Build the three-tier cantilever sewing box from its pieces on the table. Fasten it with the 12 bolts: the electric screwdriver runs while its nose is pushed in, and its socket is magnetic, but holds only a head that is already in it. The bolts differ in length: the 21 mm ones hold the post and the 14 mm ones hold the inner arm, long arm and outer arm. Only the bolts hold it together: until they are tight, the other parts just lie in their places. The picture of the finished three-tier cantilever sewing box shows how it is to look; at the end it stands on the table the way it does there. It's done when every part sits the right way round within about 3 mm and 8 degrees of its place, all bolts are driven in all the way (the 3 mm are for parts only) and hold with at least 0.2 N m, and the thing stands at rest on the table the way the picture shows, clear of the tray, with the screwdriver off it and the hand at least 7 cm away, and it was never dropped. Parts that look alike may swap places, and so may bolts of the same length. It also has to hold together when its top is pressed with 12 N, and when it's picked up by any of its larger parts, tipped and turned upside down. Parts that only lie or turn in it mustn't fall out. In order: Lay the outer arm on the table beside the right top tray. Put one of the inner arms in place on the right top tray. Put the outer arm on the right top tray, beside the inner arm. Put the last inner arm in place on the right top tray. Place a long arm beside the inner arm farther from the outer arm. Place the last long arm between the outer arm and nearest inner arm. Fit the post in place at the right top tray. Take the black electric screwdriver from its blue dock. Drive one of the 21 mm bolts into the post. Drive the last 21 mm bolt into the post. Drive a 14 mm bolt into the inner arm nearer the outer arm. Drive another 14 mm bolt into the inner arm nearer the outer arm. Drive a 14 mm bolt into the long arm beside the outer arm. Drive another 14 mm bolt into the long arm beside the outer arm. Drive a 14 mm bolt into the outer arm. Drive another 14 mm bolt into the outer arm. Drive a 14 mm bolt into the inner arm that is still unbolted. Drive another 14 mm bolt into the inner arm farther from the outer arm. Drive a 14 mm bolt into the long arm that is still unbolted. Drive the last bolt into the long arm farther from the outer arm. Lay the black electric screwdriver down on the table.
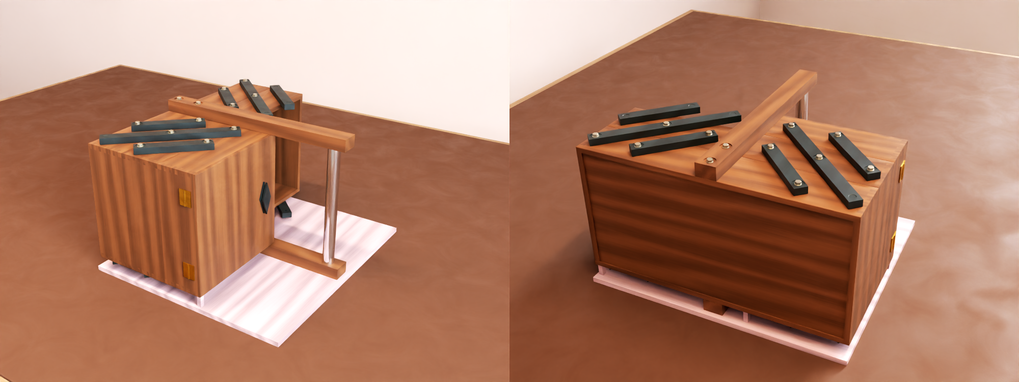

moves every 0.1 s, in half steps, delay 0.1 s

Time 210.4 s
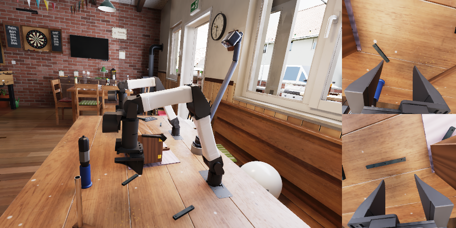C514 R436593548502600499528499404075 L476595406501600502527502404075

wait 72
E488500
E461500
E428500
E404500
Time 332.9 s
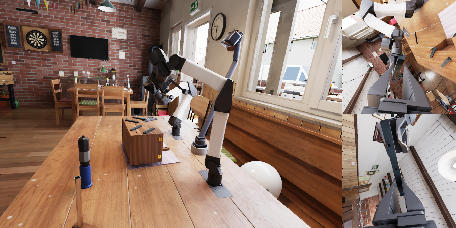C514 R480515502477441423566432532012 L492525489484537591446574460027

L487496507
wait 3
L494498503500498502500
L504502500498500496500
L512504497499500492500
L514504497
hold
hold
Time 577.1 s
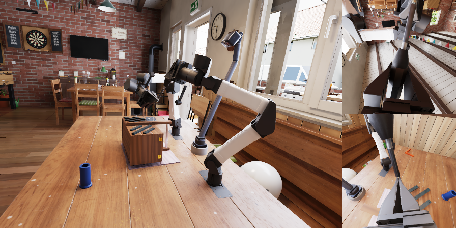C514 R488536475554534423432464436001 L492509474439485578425478437034

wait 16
R517466510488494495500
R521464510486490497500 L501466494505496513500
R525460511484490496500 L501468494
R529458509482488496500 L499472494
R527458509484490496500 L497474494503496510500
R517462508488494497500 L495478493503496508500
R513462507490496495500 L494482495
R513460509 L492486495501496506500
R515456510486494497500 L490488495
R519450514480490498500
R520448516476488498500
R520448516476488500500
R519450516478490500500
R513456511484494498500
R511460509488496497500
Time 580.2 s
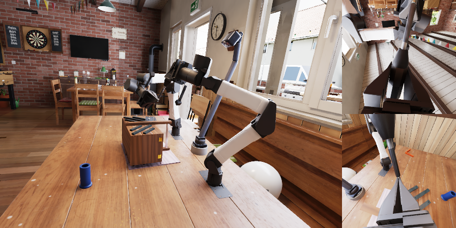C514 R488536476554534423432463436001 L492509474439485578425478437034

R511460509
R511456511484494496500
R515452516480492498500
R518448518476488500500
R518448518474488501500
R516450518478490500500
R511456513484494498500
R511460509488496495500
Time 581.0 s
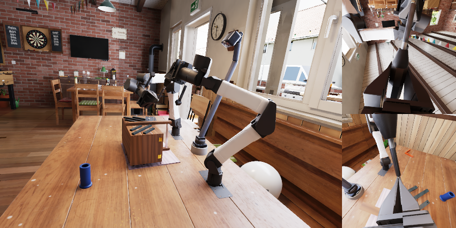C514 R488536476554534423434461436001 L492510474439485578425478437034

R516460506491496493500
R521456506489494493500
R527450509485490492500
R529446511480488494500
R531446513
R529448511482488494500
R525454507489492493500
R521458506491494493500
R517460508488494497500
R515460510486494499500
R515460510486494501500
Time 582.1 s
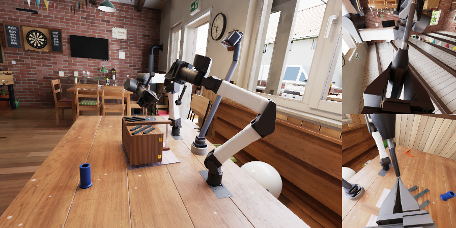C514 R488536476554534423433462436001 L492511475439486578425478438034

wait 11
L492488495502496504500
hold
R519454510484492498500 L488498495500494502500
R529438515478488496500 L482520494499494494500
R536422520473484493500 L476542496495492485500
R548408525467480491500 L472564495492492479500
R557394530463476490500 L466582497489492471500
R563382534457472488500 L466596497487490467500
R567376537455470487500 L466602495487490465500
R567376537
L466600495
L469598493487490467500
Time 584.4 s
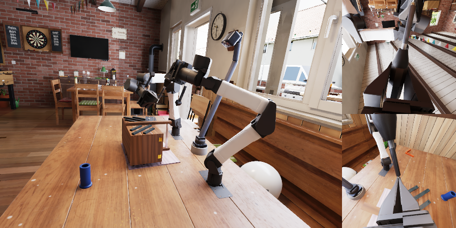C514 R489535476554533423433462436000 L491511475439487578425479438034

R555396532463476490500 L475574493490490475500
R532434521476486496500 L489522491497494494500
R515464512486494499500 L501482490503494508500
R503488506496500504500 L511454489506496519500
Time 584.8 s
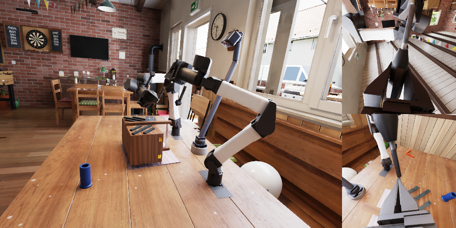C514 R489535476555533424434462436001 L492511475439486578425479437034

R496502502502504504500 L515438487508498525500
R492510499503506506500 L511434487507496527500
R490514497505506509500 L509432487507496527500
R490516495507506509500 L511432487
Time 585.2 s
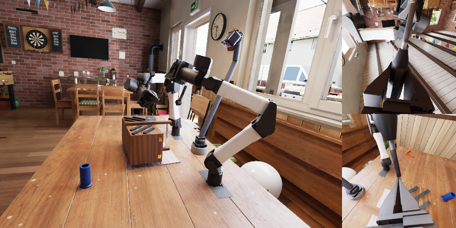C514 R489536476554534423433462436001 L493509474439484578425479437034

hold
hold
L511432489
hold
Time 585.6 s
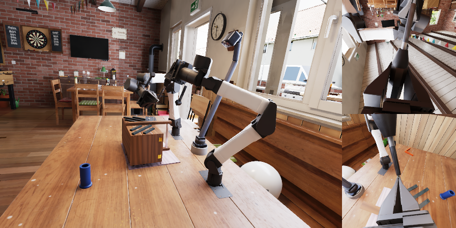C514 R488537476553537424433462436001 L492509474439484577426479437034

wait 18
R496502500502504500500 L509438493508498525500
R494500501504506498500 L505442494508498523500
R492500501 L500446498508498521500
R490502501506506499500 L496448498508498519500
R494496503502506498500 L494456497506498517500
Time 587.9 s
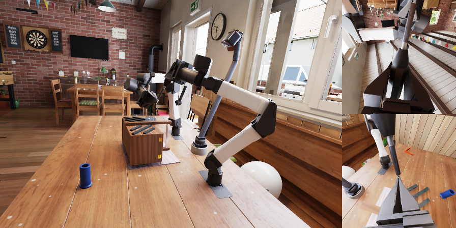C514 R488537476552537423433463436001 L492509474439484577425479437034

R498488504500504498500 L494462495507498515500
R499482506498502498500 L497464494507498515500
R503478506494500497500 L497468494505496513500
R505476507 L496470496
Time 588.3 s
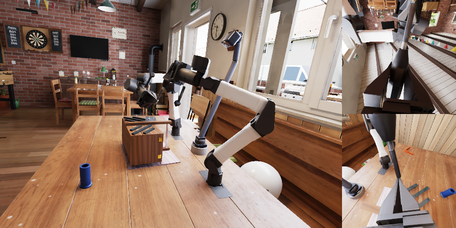C514 R487537476552537423432464436001 L491511474438486577425480437034

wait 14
R508474505494498495500 L498468496
R514470503497498490500 L499468494
R520464502495498485500
R524462502493494487500 L499472494505496513500
R521460506491494491500 L499476494503496510500
R517458508489494491500 L497480494503496508500
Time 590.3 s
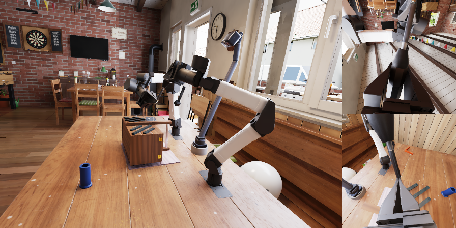C514 R488537475552537423430467436001 L491511474438486577425479437034

R515456510489496489500 L495482493
R515452510 L495486493501496506500
R515452512487496491500 L493490493
R517452514482492496500
R517454516480490500500 L492490495502496504500
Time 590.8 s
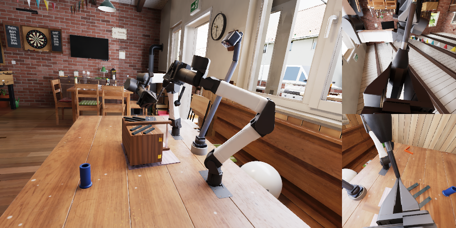C514 R487537475552537423429468437001 L491511474438486577425479437034

R519454516478490502500
R517452514
R517452514482492496500
R515452512485494492500
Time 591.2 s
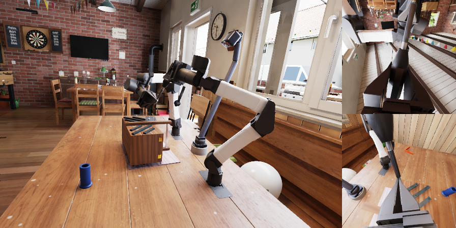C514 R487537476552537423430467437001 L491511474438486577425479437034

R513452511
R513452513484494494500
R515452514480492498500
R517452516478492502500
R517454516478490504500
R517454516478492502500
R513454513482492498500
R515452512484494494500
R519452510487494491500
R523452508487492491500
R525452509484490494500
R525452511482490496500
R525452511
R525452509
R525452507487492491500
R523452506
R519452510485494492500
R515452512482494496500
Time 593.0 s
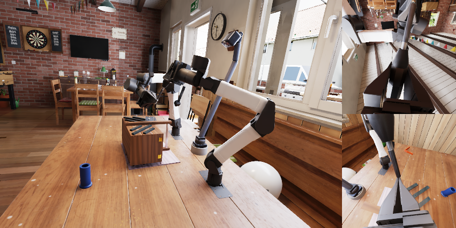C514 R487537476552537423431466436001 L490511474438486577425479437034

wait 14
R519452512482492496500 L492492495
R525440515478488496500 L488508495498496498500
R534424518473486493500 L480530496495494489500
R544408520467480491500 L474554495494494481500
R554392525461476488500 L470574497490492475500
R561380530455472487500 L468588495489492469500
R569370535451470487500 L466600495487490465500
R569370535451470487500 L466602495487490465500
hold
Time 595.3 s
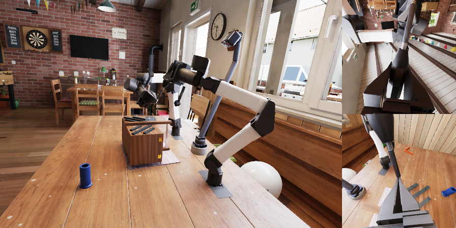C514 R487536475552536423430466437001 L490512475438488578425480437034

R569372537
R565378537 L469594493
R550408527467478491500 L481552492494492481500
R528444517480488496500 L493502489500494500500
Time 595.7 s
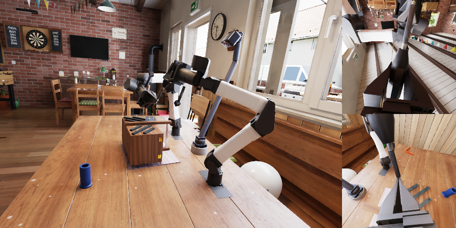C514 R488535475553535423430466437001 L490512475438487578425480437034

R513472511490496499500 L503468488503494512500
R501492506500500502500 L511444487506496521500
R494504503504504504500 L511434487508496525500
R490514501507506509500 L507434489505496527500
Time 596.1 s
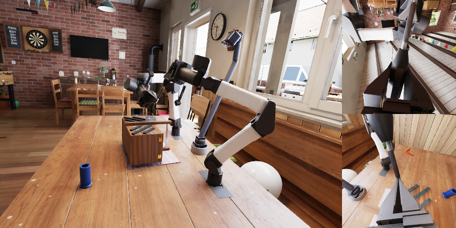C514 R488536476554536423431467436001 L491510474439484577425480437034

R488516499507508509500 L507434487
R490516499507508509500 L507434487505494527500
L507434487
hold
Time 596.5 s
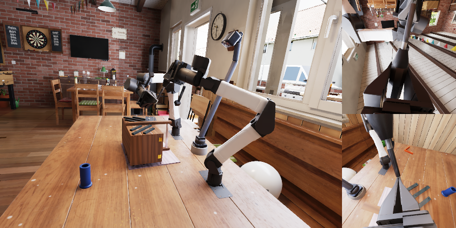C514 R487538476551539423430466437001 L491510474438485577426480436034

hold
hold
hold
R498502502
R498502502502502504500
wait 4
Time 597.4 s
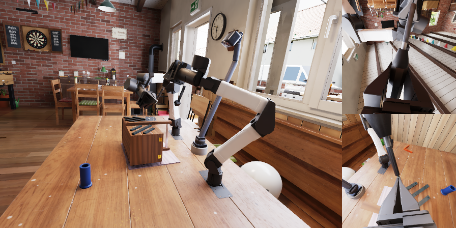C514 R486538475550539423430466437001 L491510474438484577426479436034

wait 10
R500496504498500502500 L507436491508496525500
R501486506492498499500 L505440494508498523500
R501480508490496499500 L500442496508498521500
R501480510488496499500 L498444496
R503476510 L496450498506498519500
R505472511486496499500 L496456496506498517500
R509468509486494499500 L497460494507498515500
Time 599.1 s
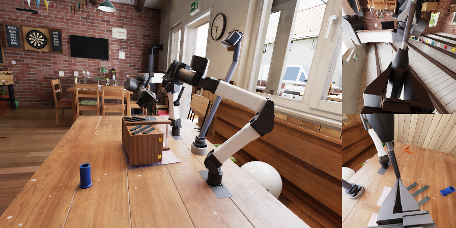C514 R486538476551538423430465437001 L490511474438486577425480437034

R513464509484492496500 L495466493505496513500
R513462511 L495468493
hold
R513462511484492496500
hold
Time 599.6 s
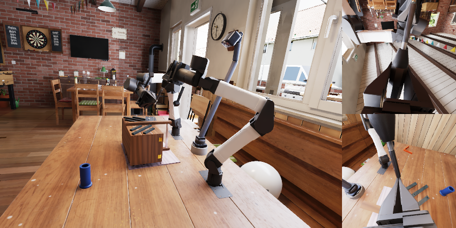C514 R486537476551538423431464437001 L489511474438486577425480437034

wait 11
R511468507488494495500 L499462494
R506486501498500496500 L509444493508498521500
R502500496506504497500 L515430491509498527500
R501504494509506495500 L517428492
R503502494509506495500 L517432494
R504496496504504496500 L513440493508498523500
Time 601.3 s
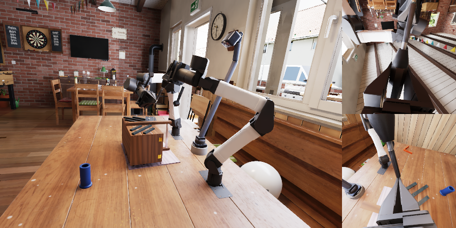C514 R486537476551538423430466437001 L490511474438486577425480437034

R510490499500500498500 L509448493506496521500
R512484499496498500500 L507454493506496519500
R514482501 L505458492504496517500
hold
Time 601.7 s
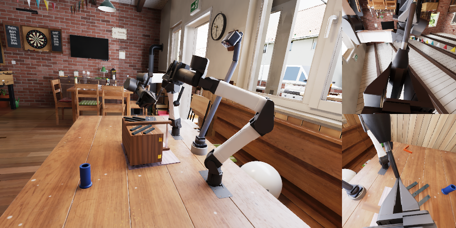C514 R487537475551538423429469437001 L490511474438486577425480437034

L505458492
hold
R512482501
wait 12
R514480501494496501500
R520470504488492499500 L503462494505496515500
R527462507482488498500 L501466494505496513500
R531458507480486496500 L499470494
R533456507 L497474494503496510500
R525458509484490496500 L496478496503496508500
R517460508488494495500 L496482496
L494484497501496506500
R517456508486494495500 L494488497
R521450510482490496500 L494488497502496504500
R525446513476488498500 L492488495
R525444515474486499500 L492488495
R525446515
R521452512480490498500
R515456510484494496500
R513458509486496497500
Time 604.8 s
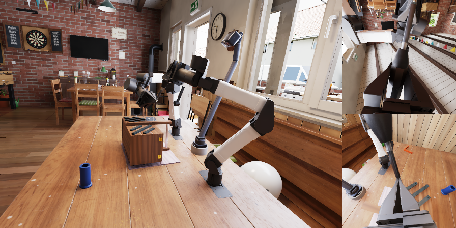C514 R486537475551538423429467437001 L490511474438486577425480437034

hold
R517452512480492498500
R520446516476488498500
R520446516474488499500
hold
R517452514480490498500
R513456511486494497500
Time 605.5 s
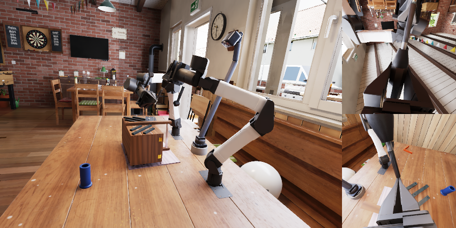C514 R486537476551538423430465437001 L490511474438486577425480437034

R515458508488494495500
R522456504
R527450507485490492500
R531446509479488494500
R531444509479486494500
R533446509
R529450507485490492500
R525456507489492493500
R521458508488494495500
R517458510486494499500
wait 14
R523448512480492498500 L488504497500496500500
R531432515476488496500 L484526498497494492500
R542416518470484495500 L478550500494494483500
R552398523463478492500 L474572499490492475500
R560386528459476490500 L468590499489492469500
R567374531455472489500 L468604497487492465500
R569372533453470489500 L470606495488490463500
R569372533
hold
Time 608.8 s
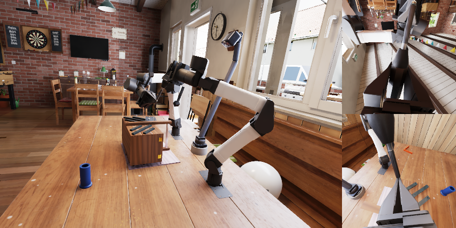C514 R487537475551537422430465437001 L489513475438488578425481437034

hold
R552402525465478492500 L478562496492492479500
R529440515480488498500 L488510495498494496500
R513468509490496501500 L497474494503496510500
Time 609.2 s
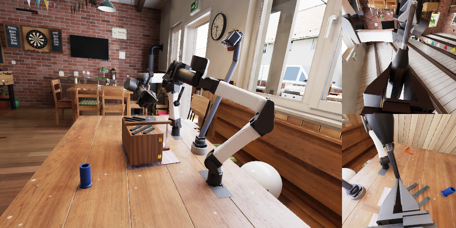C514 R487536476552536423430466437001 L489512475438487578425481437034

R504490504500500504500 L507446491506496521500
R496502502503504506500 L511434489508496525500
R492508501505506507500 L509430487507496527500
R490510499505506509500 L509432487
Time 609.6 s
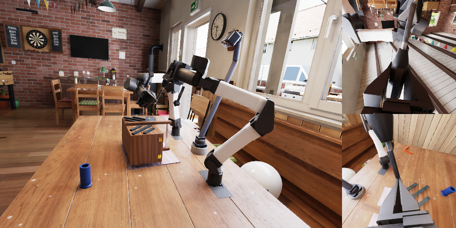C514 R487537476551538423430466437001 L490511475439485578425481437034

R492510499505506509500 L509430487
R494508499 L509430487507496527500
hold
hold
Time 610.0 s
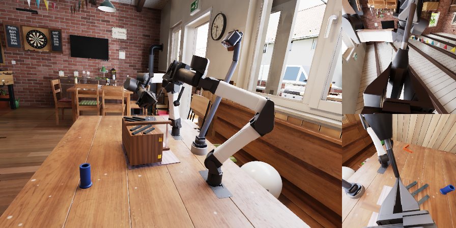C514 R486538476550540423430466437001 L490511474438485577425481436034

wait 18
R500492502498500500500 L513432491
R501480506492498495500 L513432491509498527500
R503474508491496493500 L513432493
R503472508489496491500 L513432493510498525500
R505470509 L511438493508498523500
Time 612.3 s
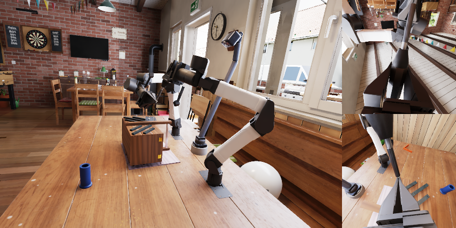C514 R486538476550539423430466437001 L490510474438485577425481436034

R507468509489496493500 L507448493508498521500
R507466509488494495500 L505456492506498517500
R511464509486494495500 L503462494507496515500
R511462509 L503464494
R511462509 L501464494
hold
L501464492505496515500
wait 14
R509468509488496495500
R505474507492498497500 L501466494
R507470509490498499500 L501468494505496513500
R511462511484494500500 L499472494503496510500
R515460510484494498500 L497476494
R516464506488496497500 L497480494503496508500
R518464504490496495500 L495484493503496506500
R520462504491496493500 L495486493501496506500
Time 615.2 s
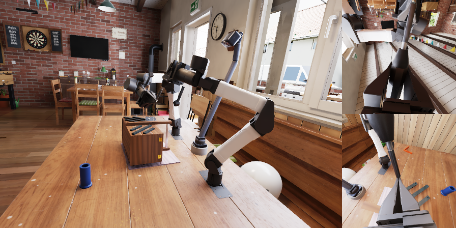C514 R486537476551538423430466437001 L490511474438485577425481436034

R521456508486494495500 L495488493502496504500
R525450511480490496500
R527448513478488496500
R529446513
R525450511482490496500
R521456508488494495500
R520460506491496493500
R520460504
R523456506489494493500
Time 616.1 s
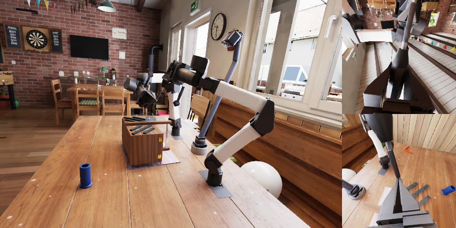C514 R487537476551538423429468437001 L489511474438485577425481436034

R529450509482488494500
R531448509478486496500
R533448509
R531452507482488494500
R528456505488492495500
R524460504491494493500
R518460506490496495500
R517456510486494497500
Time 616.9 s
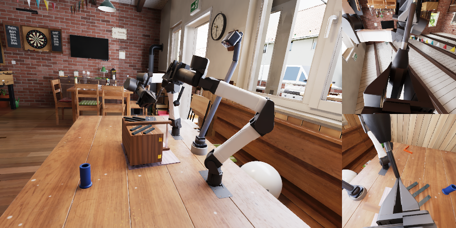C514 R486537475552538423428470437001 L489511474438485577425481436034

R521450514478490498500
R522446516476488502500
R522446516474488501500
R519452516478490502500
R513458511484494500500
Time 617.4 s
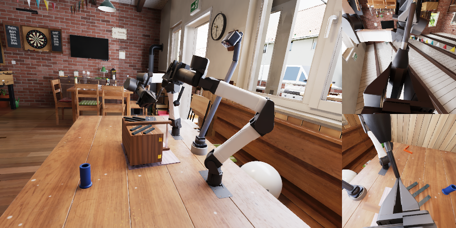C514 R486537476551537423429468437001 L489511474438485577425481436034

R515460510486494499500
R521460506488494497500
R523460506
R523460506
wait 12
R521460508484492500500 L497484494503496506500
R517460510482492500500 L501472494503496510500
R515460514480490502500 L503468494505496513500
R517458514478490504500 L503470494
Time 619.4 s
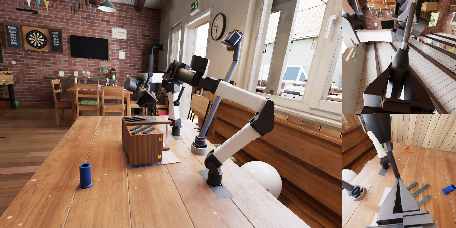C514 R486537476551538423429469437001 L490511474438485577425481436034

R517458514480490502500 L501476494503496510500
R519460508484492498500 L497480494503496508500
R521460506488494495500 L495484493501496506500
R522458504 L495488493
R523454506487492493500 L494490495
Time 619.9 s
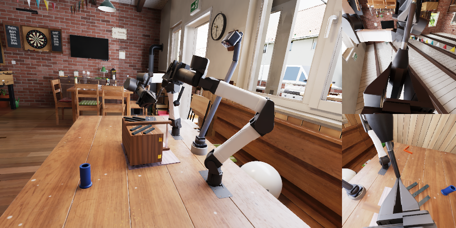C514 R487537476551538423429468437001 L489511474438485577425481436034

R527448509480488494500 L494490495502496504500
R531446509478486496500
R531444511476486496500
R531448509480486494500
R527454507487490493500
R526458505489494493500
R524458502491494491500
R528454505489492491500
R533450507483488492500
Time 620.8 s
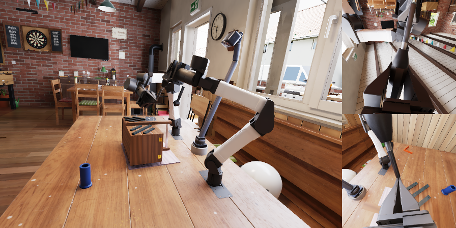C514 R487537475552538423429469437001 L490511474438485577425481436034

R535446510479486494500
R537444510479484494500
R535448508480486494500
R532454505487490493500
R528458505489492493500
R521458506489494493500
R519456510486494495500
R523450512480490498500
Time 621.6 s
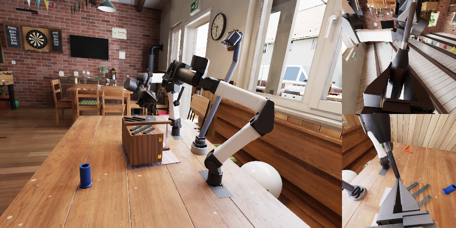C514 R487537475552537423428470437001 L490511474438485577425481436034

R525446515476488500500
R524446517474486499500
R523450514476488500500
R517456512482492498500
R517458508486494497500
R521458506
